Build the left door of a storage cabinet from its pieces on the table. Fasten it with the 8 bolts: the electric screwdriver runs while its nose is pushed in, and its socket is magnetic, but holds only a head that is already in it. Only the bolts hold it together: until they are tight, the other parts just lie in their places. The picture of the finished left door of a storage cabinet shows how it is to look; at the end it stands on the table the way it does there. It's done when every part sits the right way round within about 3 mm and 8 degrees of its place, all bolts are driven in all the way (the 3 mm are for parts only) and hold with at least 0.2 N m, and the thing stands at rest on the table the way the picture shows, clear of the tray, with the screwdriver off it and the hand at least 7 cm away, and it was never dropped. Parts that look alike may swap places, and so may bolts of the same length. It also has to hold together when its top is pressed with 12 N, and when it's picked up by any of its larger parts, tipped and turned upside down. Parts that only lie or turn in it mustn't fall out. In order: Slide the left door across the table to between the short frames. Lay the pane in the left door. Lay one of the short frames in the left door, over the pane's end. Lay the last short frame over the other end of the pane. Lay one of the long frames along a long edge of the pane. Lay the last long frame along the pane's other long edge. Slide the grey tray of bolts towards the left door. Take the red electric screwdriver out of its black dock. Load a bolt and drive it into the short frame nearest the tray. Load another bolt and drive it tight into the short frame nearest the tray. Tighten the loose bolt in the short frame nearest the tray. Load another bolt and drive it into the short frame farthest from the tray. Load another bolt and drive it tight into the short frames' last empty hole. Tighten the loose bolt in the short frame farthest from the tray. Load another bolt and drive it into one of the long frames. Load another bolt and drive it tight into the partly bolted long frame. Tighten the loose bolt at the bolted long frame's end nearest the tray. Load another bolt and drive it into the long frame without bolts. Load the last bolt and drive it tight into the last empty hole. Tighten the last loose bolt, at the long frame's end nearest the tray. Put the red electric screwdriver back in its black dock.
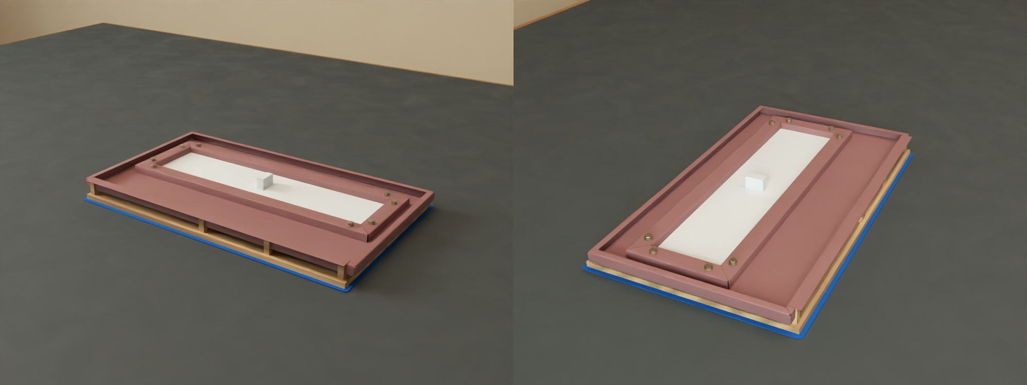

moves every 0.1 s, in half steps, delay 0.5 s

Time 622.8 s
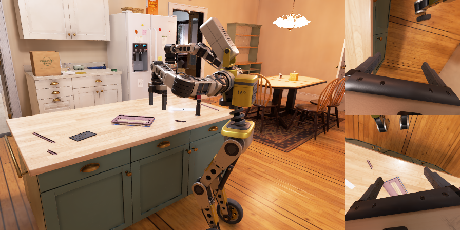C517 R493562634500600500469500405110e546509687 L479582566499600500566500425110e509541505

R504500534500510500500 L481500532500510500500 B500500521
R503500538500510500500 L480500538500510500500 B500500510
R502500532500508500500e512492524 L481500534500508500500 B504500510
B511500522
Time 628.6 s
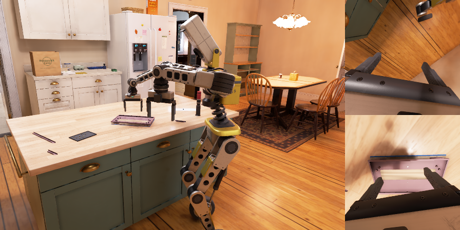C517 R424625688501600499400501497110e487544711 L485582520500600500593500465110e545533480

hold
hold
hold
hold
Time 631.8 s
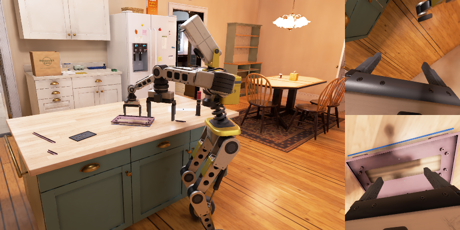C517 R421642699500600500401500513110e484554708 L485582520500600500593500465110e545533480

R517504492502486500500
R532504488500476500500
R545504485500468500500
R554506483500464500500
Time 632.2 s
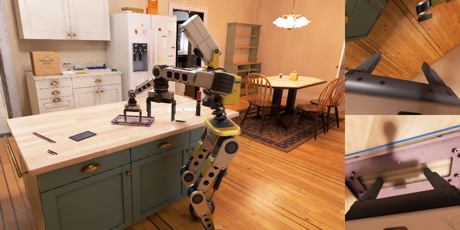C517 R421648698500600500401500513110e483557706 L484582519500600500593500465110e545533480

R557508478499460498500
R564510467499454498500
R569510464499452496500
R571510467499450496500
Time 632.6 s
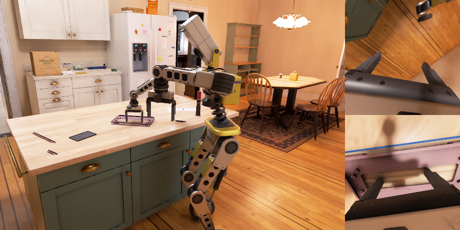C517 R426648696499600500400499500110e485556709 L484583519500600500594500465110e545533480

R571512465497448495500
R576512470497448495500
R582510471497448495500
R587510477497446495500e535508525
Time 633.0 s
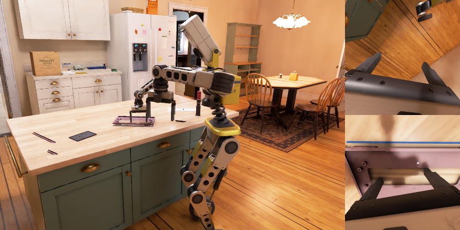C517 R435648693498600501403499475110e491553715 L484583520500600500594500465110e545533481

R587510477498446493500e539514526
R585512476498448493500
R580512477498452493500
R569512481498458491500
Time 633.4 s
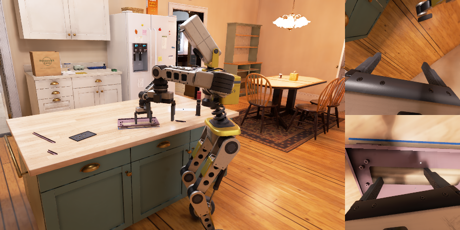C517 R444648687497600501414498449109e495552719 L484583519500600500594500465110e545533480

R559512486498468491500
R553514485496478491500
R553514479496490491500
R565514463497502489500
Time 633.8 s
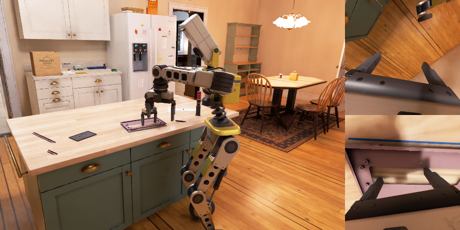C517 R455648683496600501431498427109e501553723 L484583519500600500594500465110e545532480

R570514452496510491500
R569514450494514490500
R564514450494516490500
R556514459494512490500
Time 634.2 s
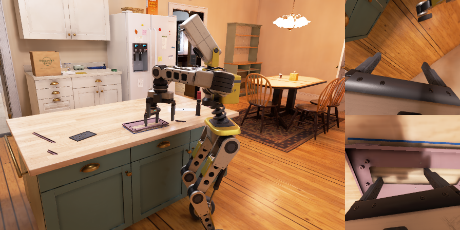C517 R459648681495600502438499422110e503553724 L484583520500600500593500465110e545532480

R546514464494502490500
R527514482
R514512487
R500508492496494493500
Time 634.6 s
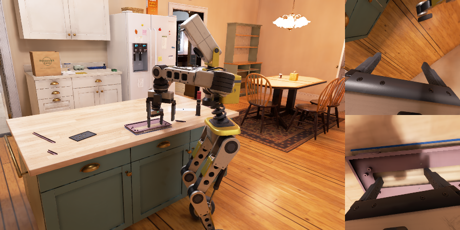C517 R468648673496600502426498433110e503554724 L484583520500600500593500464110e545532480

R491502494
R486484497
R488462499
R494446500
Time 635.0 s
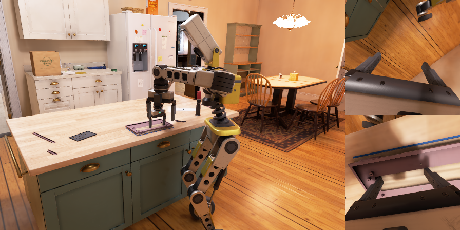C517 R471648670497600502422499438110e501555723 L484582520500600500593500464110e545532480

R498446500
R498456500
R498468500
R500484500
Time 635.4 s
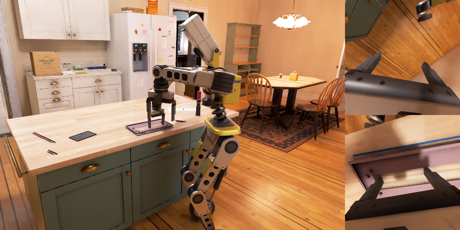C517 R469646670500600500423500436110e501555723 L484583519500600500594500465110e545532480

hold
hold
hold
hold
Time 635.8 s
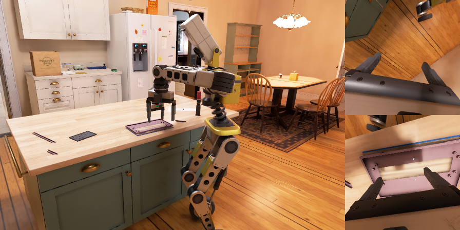C517 R468635670500600500423500436110e504551725 L484582519500600500594500465110e545532480

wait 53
R500500500500500500460
R500500500500500500460
R500500500500500500460
R500500500500500500460
R500500500500500500464
hold
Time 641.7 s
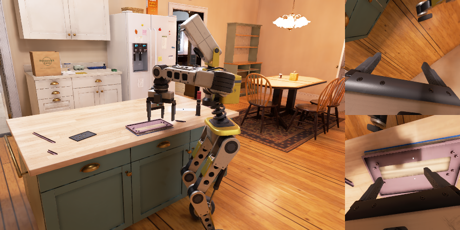C517 R468634670500600500423500436110e505551725 L485582519500600500593500465110e545532480

hold
hold
hold
hold
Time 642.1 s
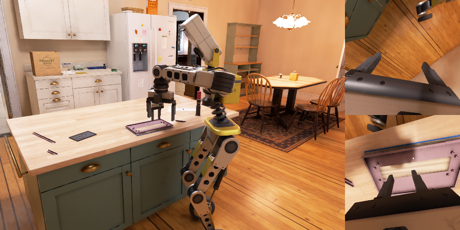C517 R468634670500600500423500436033e505551725 L484582519500600500593500465110e545532480

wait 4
B500500501
R497500495 L503500497 B500500509
R491500485500496500500e480494489 L513500489500496500500 B500500522
R485500471500492500500 L526500478500492500500 B500500537
R479498462500490500500 L537500470500488500500 B500500550
R481498460500488500500 L538500473500488500500 B500500559
R487500464500490500500 L537500478500490500500 B500500566
R491500471500492500500 L529500485500492500500 B500500570
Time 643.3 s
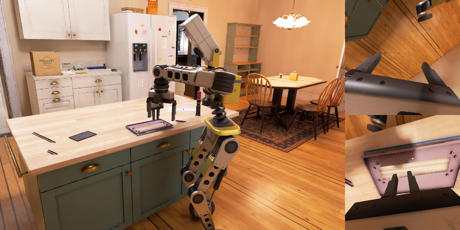C517 R468634668500600500424500435026e503551725 L486582519500600500594500465110e547532480

R495500480500494500500 L521500491 B500500571
R496500491 L511500497500498500500 B500500568
R500500502 L500500502 B500500562
R501500513500502500500 L487500503500502498500 B500500553
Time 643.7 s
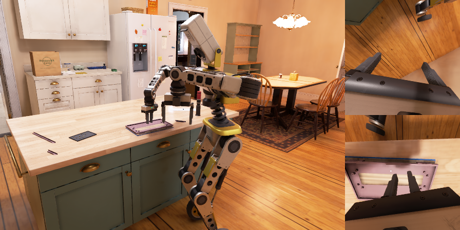C517 R457634646500600500440500420026e480550708 L507582504500600500599500487110e574537478

R502500525500506500500 L474500506500506498500 B500500542
R500500533500510500500 L465500508500508500500 B500500528
R500500541500512500500 L457500507500510500500 B500500514
R501502546500512500500 L452500508498512500500 B494500503
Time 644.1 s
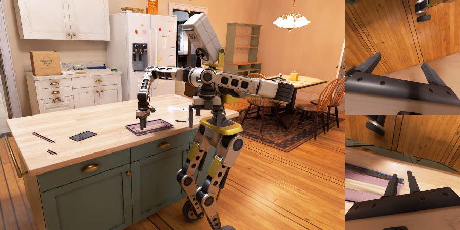C517 R451634618500600500462500407026e458550683 L536582493499600500599501512110e607541485

R500502541500510500500 L457500507498512500500 B481500499
R503498530498506500500 L475498508 B465500499
R504496516 L492496506500502502500 B453500500
B449500501
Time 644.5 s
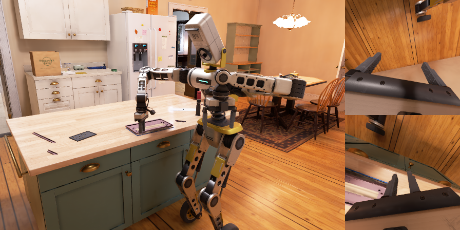C517 R450634607500600500471500404026e451550673 L546583491500600500598500522110e618538490

B452500501
B461500500
R500502500 L496502499 B476500500
L496502499 B492500499
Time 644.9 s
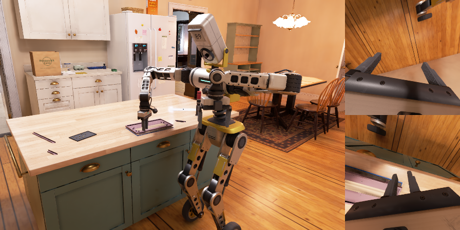C517 R456634620500600500465500406026e461551686 L544583497501600500599499515110e616533492

R498502501502502500500 L492502498502502499500 B501500493
R499502512502504500500 L484502500502504499500 B502500483
R501500527500506500500 L476500506500506500500 B501500471
R503500536500508500500 L468498512498508501500 B500500461
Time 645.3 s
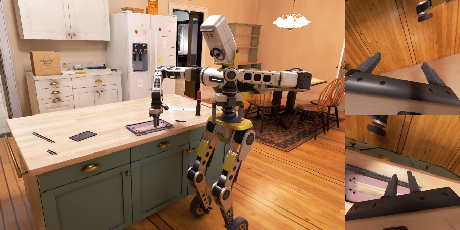C517 R473634633500600499465500406026e477551700 L561582510500600499599500515110e632533505

R506500534500510500500 L464500513500510500500e463480499 B499500452
R508500533500510500500 L466500512500510500500 B499500444
R509500531500508500500 L470498513500508500500 B499500436
R510500527500506500500 L474500514500506500500 B500500430
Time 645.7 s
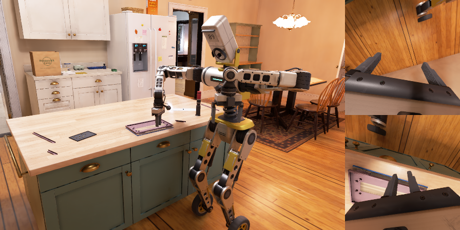C517 R475634638500600500461500408026e481551704 L558583512500600500599500511110e629532505

R509500523500506500500 L478500513500506500500 B500500426
R508500517 L484500513 B500500424
R508500510500502500500 L489500510500504502500 B500500423
R505500505500502500500 L495500505 B500500423
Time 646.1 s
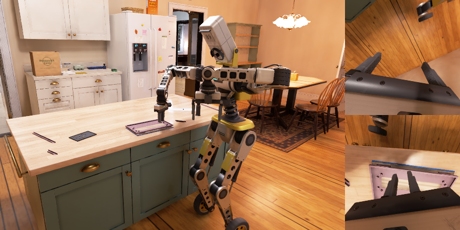C517 R481634665500600500440500420026e506551731 L531582523500600500599500487110e595528501

B500500425
R496500499 L503500497500498500500 B500500429
R493500494500498500500 L506500491 B500500435
R488500489500496500500 L510500486500496500500 B500500441
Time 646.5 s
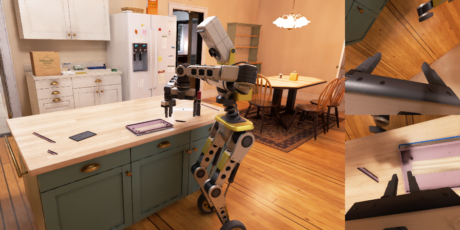C517 R493634690500600500423500436026e530551745 L508582539501600500593499464110e569527502

R485500486500494500500 L511500482500494500500 B500500449
R481500485500494500500 L512500478500494500500 B500500458
R478500482500494500500 L515500473500494500500 B500500468
R474500481500492500500 L516500469500492500500 B500500478
